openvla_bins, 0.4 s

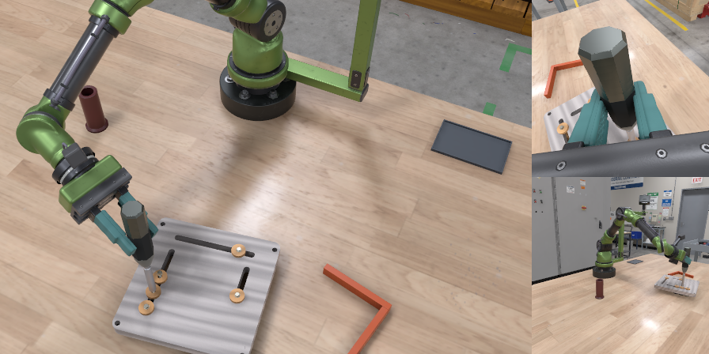R -187 89 906, 68 73 -6, -66 57 -49, 31. Camera 957, 1 -64 -77

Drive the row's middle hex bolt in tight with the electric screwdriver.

127 127 129 128 129 127 1
